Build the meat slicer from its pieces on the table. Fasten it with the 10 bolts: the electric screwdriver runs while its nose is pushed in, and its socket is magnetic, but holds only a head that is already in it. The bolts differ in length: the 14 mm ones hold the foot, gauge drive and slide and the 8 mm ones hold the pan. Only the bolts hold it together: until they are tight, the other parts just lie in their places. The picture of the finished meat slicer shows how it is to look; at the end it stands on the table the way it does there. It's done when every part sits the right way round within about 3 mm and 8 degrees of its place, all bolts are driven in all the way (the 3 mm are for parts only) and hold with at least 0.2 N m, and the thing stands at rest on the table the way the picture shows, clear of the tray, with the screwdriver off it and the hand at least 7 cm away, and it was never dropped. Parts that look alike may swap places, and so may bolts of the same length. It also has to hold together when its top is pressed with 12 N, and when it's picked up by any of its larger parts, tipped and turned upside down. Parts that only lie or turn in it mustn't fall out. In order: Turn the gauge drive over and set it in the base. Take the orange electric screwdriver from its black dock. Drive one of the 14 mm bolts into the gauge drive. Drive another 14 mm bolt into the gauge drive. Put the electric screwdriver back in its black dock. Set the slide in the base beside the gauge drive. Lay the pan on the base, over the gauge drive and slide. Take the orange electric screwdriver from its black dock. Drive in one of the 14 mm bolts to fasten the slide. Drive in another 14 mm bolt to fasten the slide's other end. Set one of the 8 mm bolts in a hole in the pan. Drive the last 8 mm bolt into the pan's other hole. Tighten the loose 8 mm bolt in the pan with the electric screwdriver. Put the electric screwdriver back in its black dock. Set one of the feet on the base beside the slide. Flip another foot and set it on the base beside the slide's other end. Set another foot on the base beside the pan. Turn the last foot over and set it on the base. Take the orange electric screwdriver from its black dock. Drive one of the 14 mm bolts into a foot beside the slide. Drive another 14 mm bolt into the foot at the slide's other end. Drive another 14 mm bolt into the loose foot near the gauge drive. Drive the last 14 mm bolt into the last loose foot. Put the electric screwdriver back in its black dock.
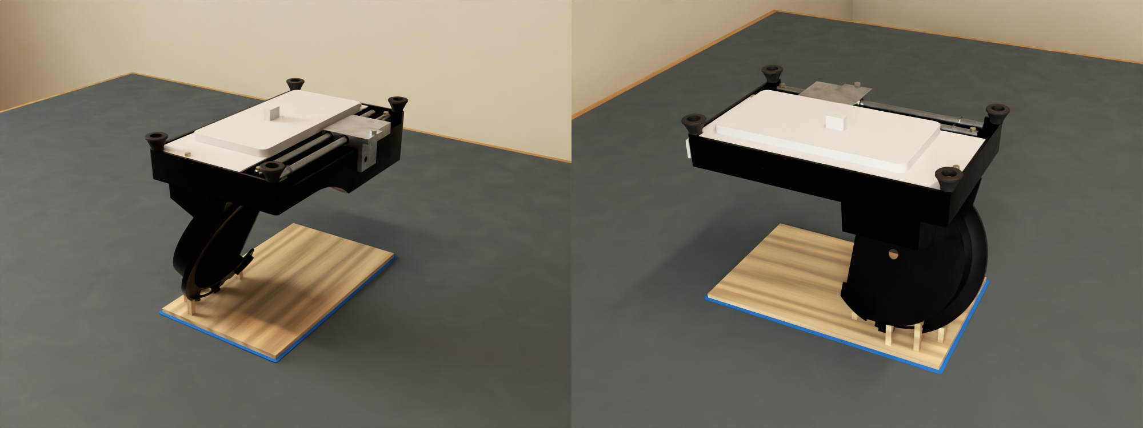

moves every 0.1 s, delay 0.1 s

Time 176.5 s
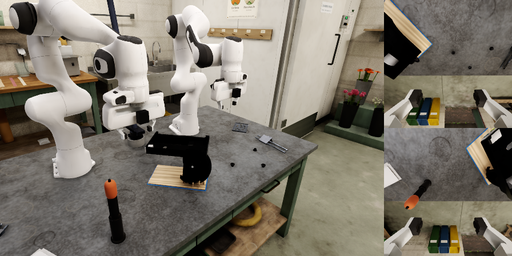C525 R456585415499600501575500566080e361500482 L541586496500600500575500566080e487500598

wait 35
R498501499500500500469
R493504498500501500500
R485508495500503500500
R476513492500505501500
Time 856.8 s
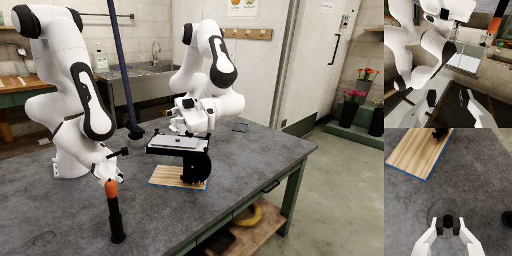C525 R433637429566573516529494405014e367501472 L478577437404504471529528409037e511515554

R515459502499489475500 L487504496519503517500
R515459503499489474500 L488505496519503517500
R515459503499489474500 L489505496518504516500
R515459502499489474500 L490503496515504514500
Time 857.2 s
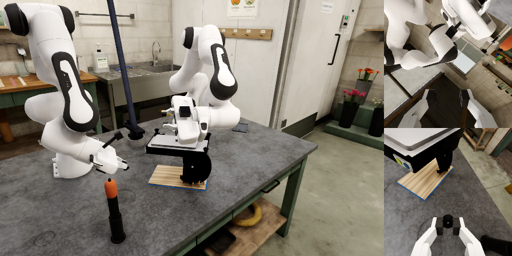C525 R440620430584548525539478411014e359500477 L473579435404489474515560422037e513519549

R514458501500489474500 L493503497511503510500
R513459501500488475500 L497502499507501506500
R513460501499488474500 L499501500
R513460501499488473500 L499500500500500501500
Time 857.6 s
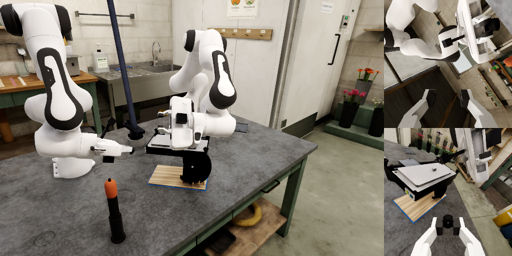C525 R446602430591517539542460419014e359500474 L470580435405482475504573432037e514522547

R513460500499489473500
R514460501500489474500 L500500500
R513462502500489476500
R510468502500490479500
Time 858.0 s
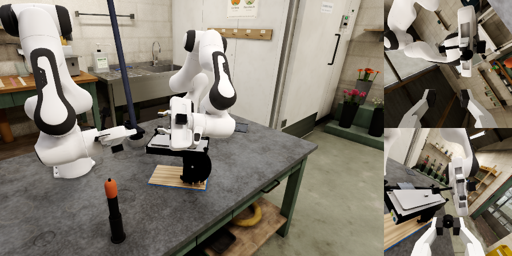C525 R451585431584487553537442427014e364501467 L470580435405481475503573431037e514522546

R506477501500493485500
R503486500500496490500
R502494500
hold
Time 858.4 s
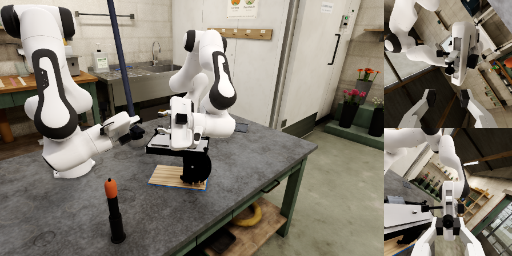C525 R454576431575473560531434432014e368502463 L470580435405481475503573431037e514522547

hold
hold
hold
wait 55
L497499499
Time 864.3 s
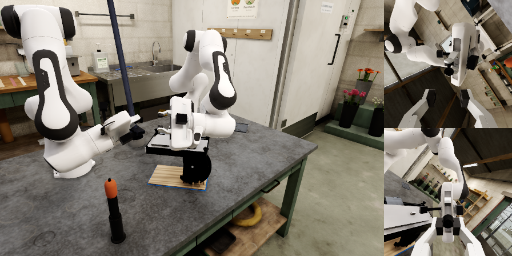C525 R454576431575472560531434431014e368502463 L470580435405481475503573431037e514522547

L492498497
L484497494
L477497490501500501500
L474497489
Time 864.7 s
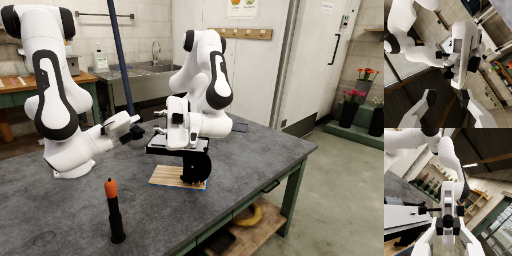C525 R454576431575472560531434431014e368502463 L464579432405481476503573432037e513522545

L477497492
L485497495
L490498498
hold
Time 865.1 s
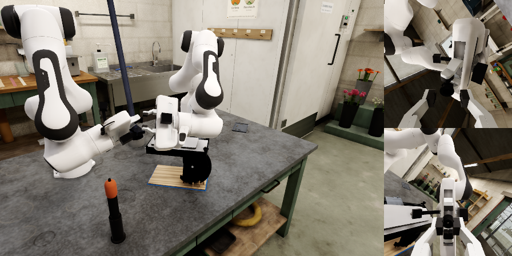C525 R454576431575472560531434431014e368502463 L456578430405480476502573432037e510523544

L499500500
hold
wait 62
L500499501
hold
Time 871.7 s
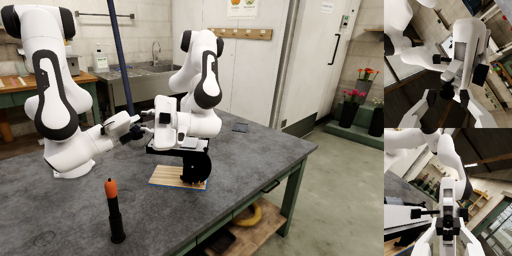C525 R454576431575472560531434431014e368502463 L456578430405480475503573432037e510522544

L500499501
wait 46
L500500500500500500491
hold
hold
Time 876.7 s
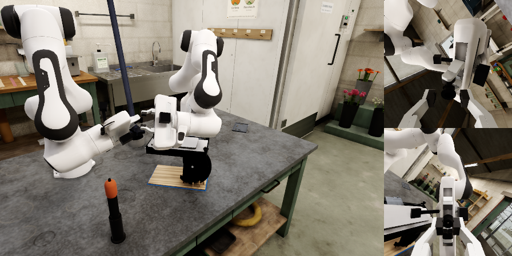C525 R454576431575472560531434431014e368502463 L456577431405480475503573432036e510522544

L500501500500500500492
hold
L499500500500500500492
hold
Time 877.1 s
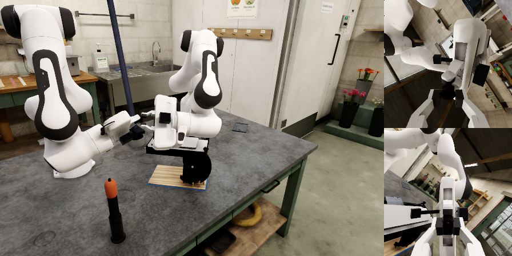C525 R454576431575472560531434431014e368502463 L456578431405480475503573432022e510522544

L500500500500500500492
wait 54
R500500500501500500515
hold
R500500500500500500500
hold
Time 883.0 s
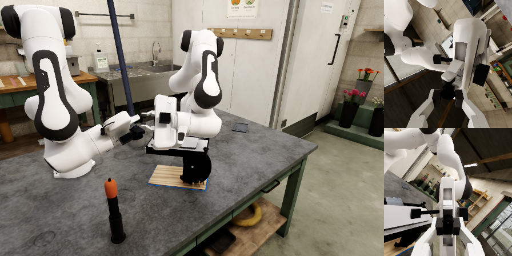C525 R454576431575472560531434431022e368502463 L456578431405480475503573432022e510522544

hold
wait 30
R498501498
R495502496
R490504491 L501500501
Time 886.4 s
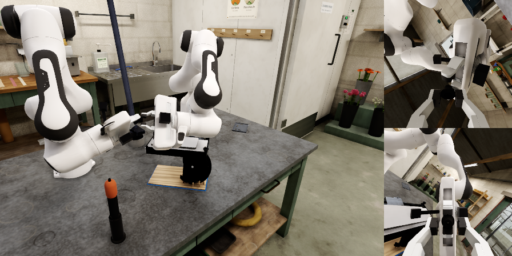C525 R453576430575472560531434431029e368502462 L456578431405480475503573432022e510522544

R486506487499499500527 L502501501
R485508483495498502500 L506502502500500499500
R486509481491497505500 L510504505501501498500
R491509480485495507500 L511506507502501493500
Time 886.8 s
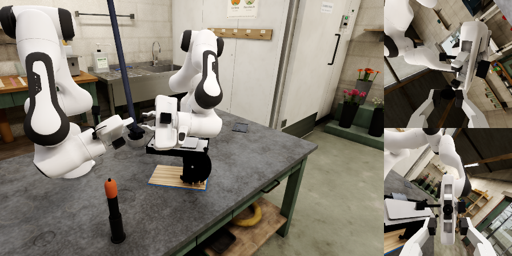C525 R447579425574476563533432435048e368503459 L458578431405481475503573432022e511522545

R496510481481494509500 L507510508503501487500
R499510482477493511500 L501511510503502481500
R499510482476492512500 L497514511505503477500
R499510481475492512500 L495514512506503474500
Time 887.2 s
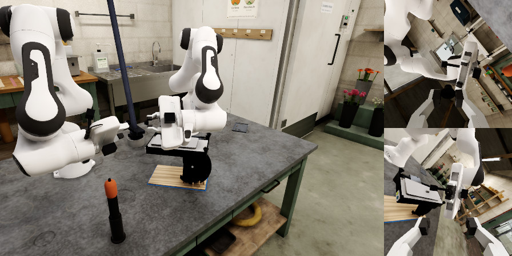C525 R445584417570506572549423459056e367503460 L460583435403502477517573434022e507517550

R499511480475492512500 L494515513506503473500
R499511480476493512500 L495516512505502473500
R499511481476493512500 L494517512505502472500
R499511481476493512500 L494517512506503472500
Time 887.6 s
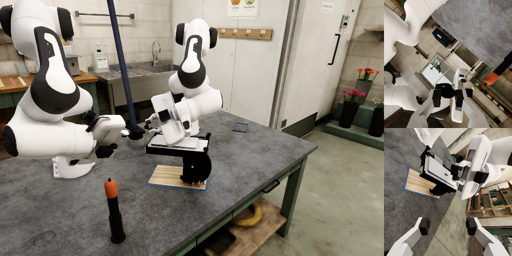C525 R443589409557543570567426491056e367502462 L458589440410540481542566438022e501512556

R500510481475493512500 L495516512506503473500
R499511480475493512500 L495516511506503473500
R500510480475492512500 L494515512505503473500
R499510480475492512500 L494515513505502473500
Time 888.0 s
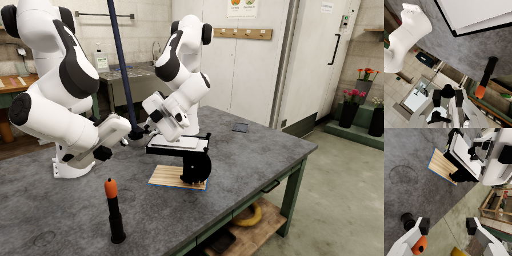C525 R442593400538574555579443523056e367502465 L456596445432573488563549439022e495509560

R499509481476493512500 L495516512505502473500
R499508480476493512500 L494516512506503473500
R500508479475492512500 L495516513506503473500
R500507480476493511500 L495515513506502474500
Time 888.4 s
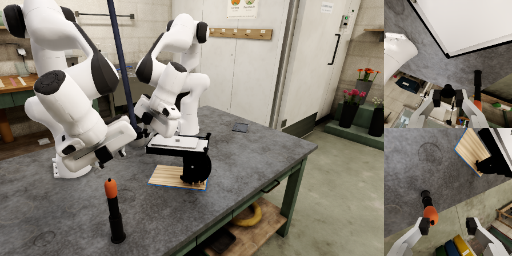C525 R441597391517594530583470547056e368501467 L455602450465593495575525439022e490509562

R499507482478494510500 L495513512505502476500
R499506487483495508500 L497510509504502481500
R500504492488496505500 L498506506503502488500
R501503496494498503500 L499504503502501494500
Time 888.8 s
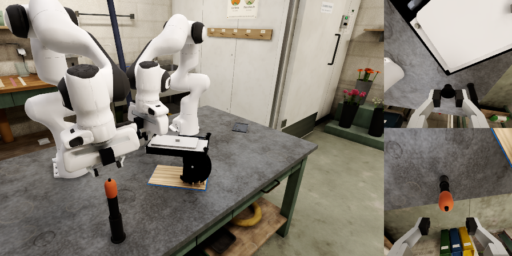C525 R440600384501600504581497558056e369501467 L453607455495600499578503438022e487509561

hold
R500501500499500500500
hold
hold
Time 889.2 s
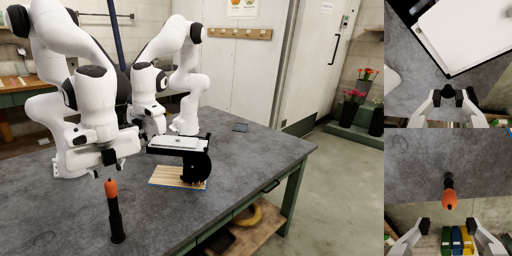C525 R440601383499600500581501559056e369501467 L453608455499600501578501437022e487510560

hold
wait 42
L500503501
L500506501500499499500
L500510500
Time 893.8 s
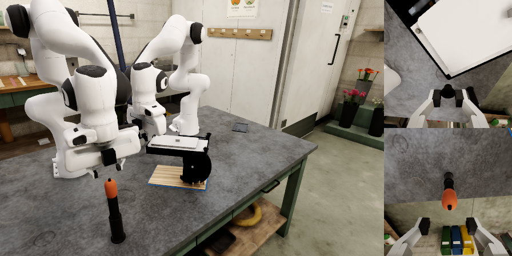C525 R440601383499600500581501559056e369501467 L453609456499600501578501438022e487510560

L500512500
L501511500
L500506500
L500504500
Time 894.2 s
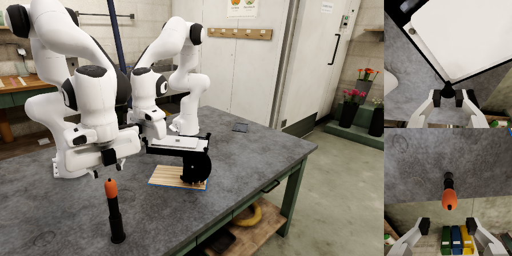C525 R440601383499600500581501559056e369501467 L453613455499600501578501438022e486511558

L499503500
L499504500
hold
L500502500
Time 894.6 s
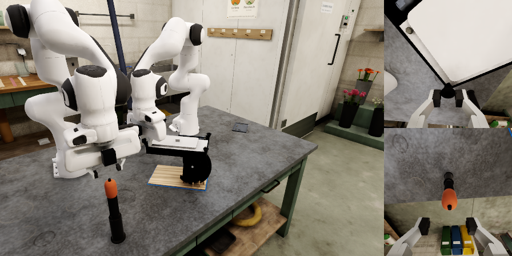C525 R440601383499600500581501559056e369501467 L453614455499600501578501438022e486511558

L501502500
hold
hold
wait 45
L501502500500500499515
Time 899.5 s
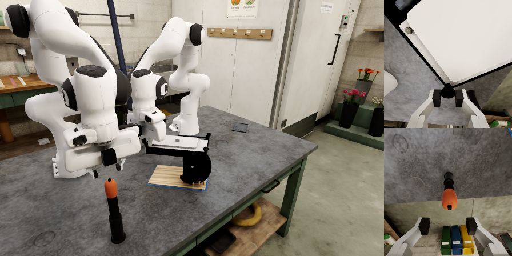C525 R440601383499600500581501559056e369501467 L453614455499600500578501438022e486511558

L501502500500500499508
hold
hold
hold
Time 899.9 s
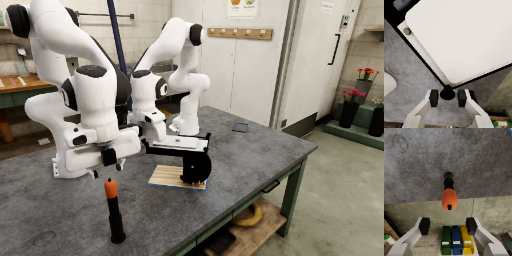C525 R440601383499600500581501559056e369501467 L453615455500600500578500438030e486511557

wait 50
L499499500
L499497500
L499493500
L500487501
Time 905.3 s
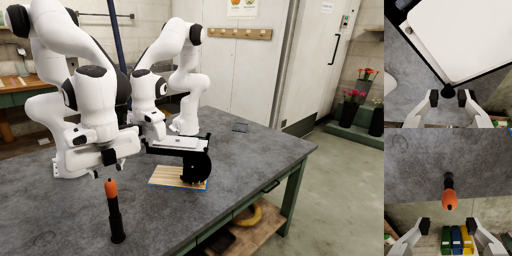C525 R440601383499600500581501559056e369501467 L453613455500600500578500438030e486511558

L502481501500499500500
L505476500500498500492
L515478499500497500500
L528484498500494500492
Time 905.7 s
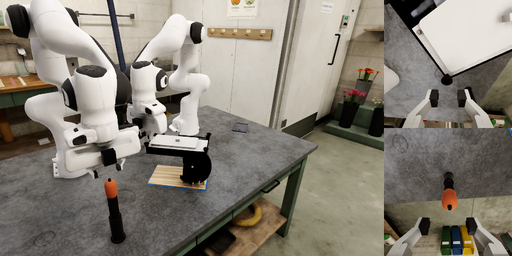C525 R440601383499600500581501559056e369501467 L456605455500600500580500440022e487509562

L539490498500491500492
L544494500500490500500
L549496501500489500496
L552498502500489500500
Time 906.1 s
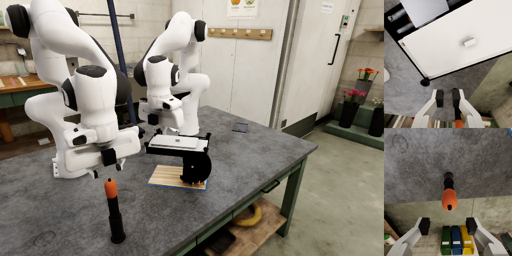C525 R440601383499600500581501559056e369501467 L474601454500600500588500452009e491507565

L552499504500489500500
L552500508499488500500
L552502512499488500500
L552502514500488500500
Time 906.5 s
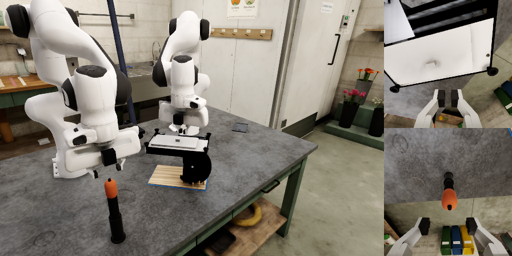C525 R440601383499600500581501559056e369501467 L496601456500600499595500467009e495506568

L552503516500488499500
L553505517500488499500
L551507519499489499500
L548508521499489500500
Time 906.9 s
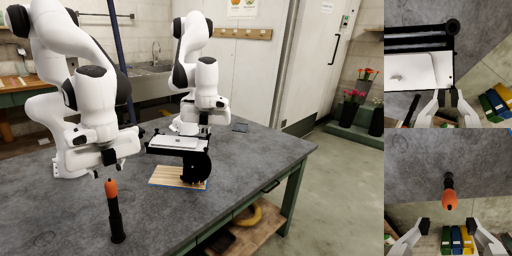C525 R440601383499600500581501559056e369501467 L519604462500600498599499484009e499505571

L544507523500488500500
L543507526500488500500
L542507528500489499500
L543511530499488499500
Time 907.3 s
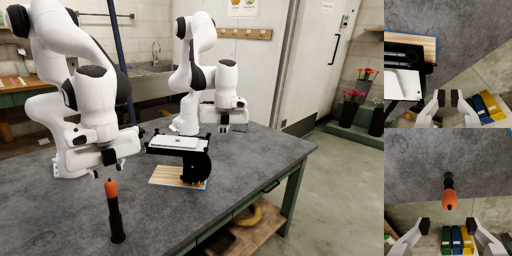C525 R440601383499600500581501559056e369501467 L538607472501600498600499501009e502504575

L540513532500488500500
L537511534500489500500
L536510534499489499500
L537512535499488499500
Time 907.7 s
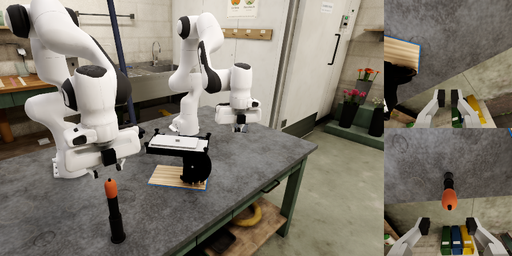C525 R440601383499600500581501559056e369501467 L555611485502600497598499518009e505503578

L537513537500488500500
L536512539500489500500
L535511543500488500500
L532510545500488499500
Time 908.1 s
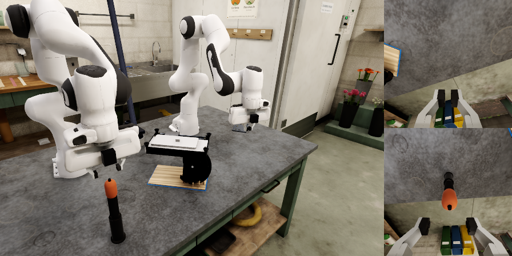C525 R440601383499600500581501559056e369501467 L572617501502600497594499535009e508503581

L529510546500488499500
L526512545500488500500
L523514545500488500500
L521515544499488499500
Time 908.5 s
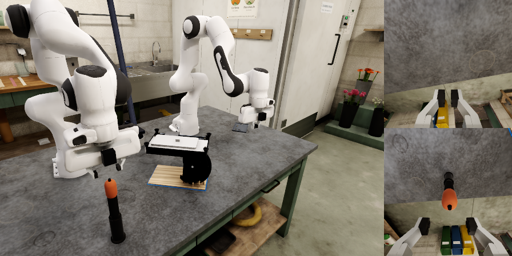C525 R440601383499600500581501559056e369501467 L584622520503600497586499551009e510503584

L517515546499488499500
L513515550500488500500
L511515552500488500500
L510516552500488499500
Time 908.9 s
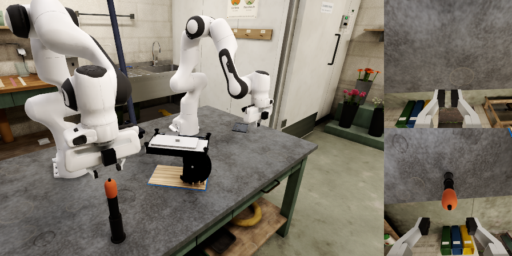C525 R440601383499600500581501559056e369501467 L591628540504600496575500566009e512503587

L506517550500488499500
L502517550500488500500
L501518549500489500500
L501519548500489500500
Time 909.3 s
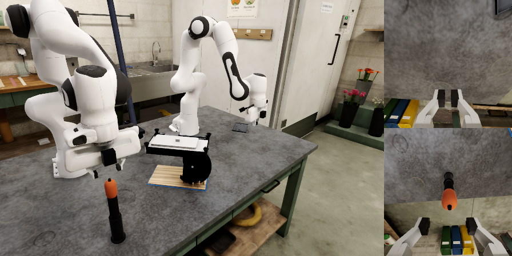C525 R440601383500600500581501559056e369501467 L594635562505600496563500578009e515503589

L499521547500489500500
L498520548500488499500
L494521549500488500500e515506493
L490520548500488500500
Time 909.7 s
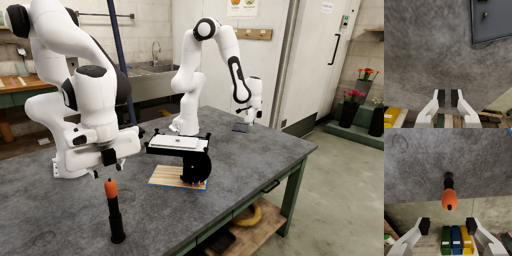C525 R440601383500600500581501559056e369501467 L594644582505600496549501587009e521505588

L487521544501489500500
L487521540501489499500
L489519531501491500500
L491513520500494500500
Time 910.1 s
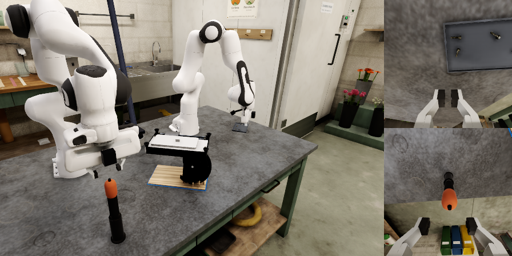C525 R440601383499600500581501559056e369501467 L590652599506600497535501594009e529508587

L495507510
hold
hold
hold
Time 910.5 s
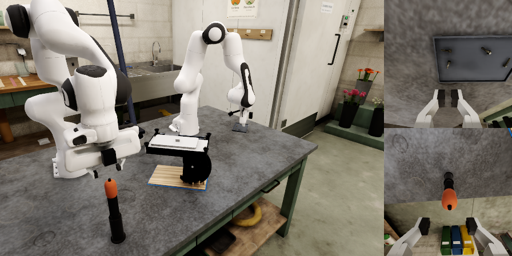C525 R440601383499600500581501559056e369501467 L589654602507600497533501594009e531509588

hold
hold
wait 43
R500506501 L498503501500499500500
R500514501 L494508502501498500500
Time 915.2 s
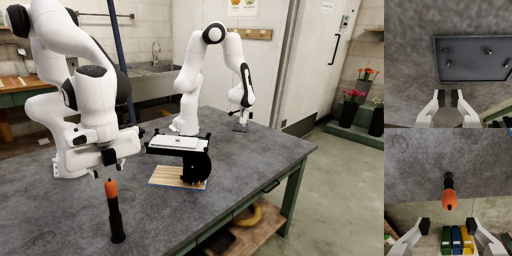C525 R440601383500600500581501559056e369502467 L588654602507600497533501595009e531509588

R500524502501499500500 L491514504501497500500
R500529503 L490517504501497500500
R500528503 L492517503
R500522502 L495514500500499500500
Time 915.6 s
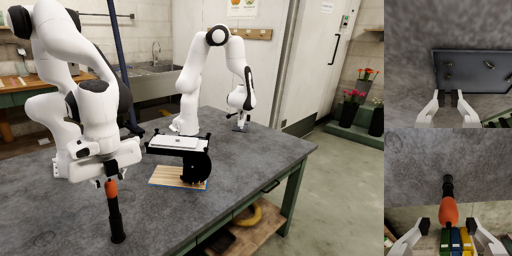C525 R440612384499600501580500560056e373503463 L585660604507600498529499596009e538513588

R500513501 L498509500
R500507500500500500460 L500505499
R500502499500500500460 L500503500
R500501500500500500460
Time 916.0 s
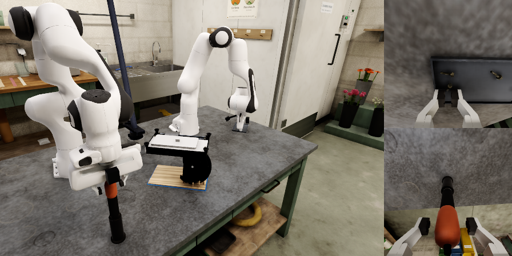C525 R440616384499600501580500560054e374503462 L584663603507600498529500596009e541515589

R500500500500500500460
R500500500500500500461
hold
hold
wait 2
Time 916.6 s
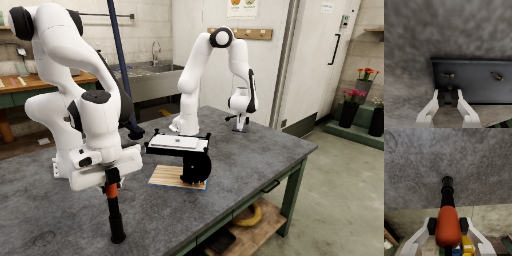C525 R440616384499600501580500560034e374503462 L584663604507600498529500596009e541515589

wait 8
L500501500
hold
L500501500
hold
L500501500
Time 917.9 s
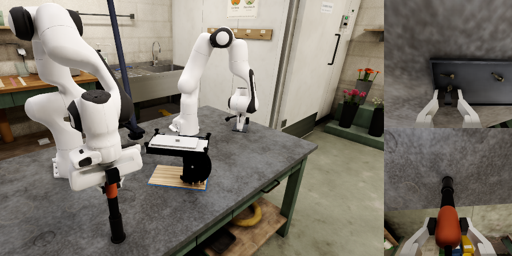C525 R440616384499600501580500560034e374503462 L584664604507600498529500596009e542516590

hold
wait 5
L500499500
hold
hold
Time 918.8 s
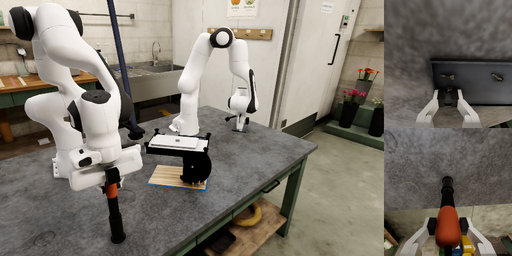C525 R440616384499600501580500560034e374503462 L584663604507600498529500596009e542516590

hold
hold
hold
L500500500500500500491
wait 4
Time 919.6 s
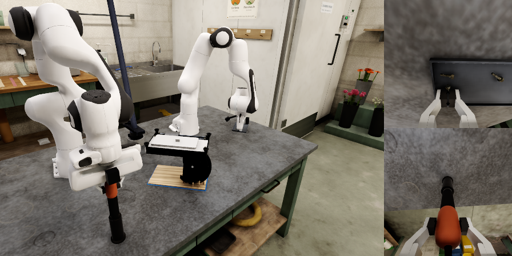C525 R440616384499600501580500560034e374503462 L584664604507600498529500596002e542516590

hold
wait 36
R500498500 L500497500
R500494500 L500494500
R500486500 L499488497499499501500
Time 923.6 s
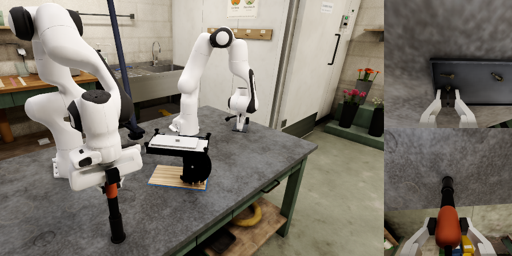C525 R440616384499600501580500560034e374503462 L584663603507600498529500596002e540515589

R500478500 L497484494497497502500
R501467500 L495481484494493504500
R502458500 L490484474491488507500
R505451499500498500500 L487486466488485510500
